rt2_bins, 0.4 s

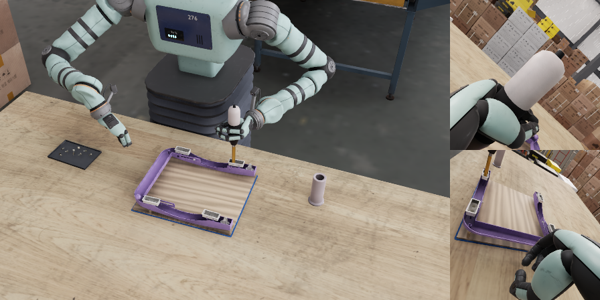R 425 -65 102, -23 6 -97, 48 88 -6, 2, tips 15 29 90, 15 50 91, 5 37 62. L 351 220 183, 50 -86 1, -86 -50 4, 0, tips 13 -31 102, 17 -36 103, 4 -35 101. Base. Camera 1477 688 1132, -71 -28 -64, -37 93 1

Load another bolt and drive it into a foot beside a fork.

0 134 59 110 127 115 158 248 128 128 128 128 128 128 128 128 128 128 128 128 128 128 128 255 127 128 128 128 128 128 128 128 128 128 128 128
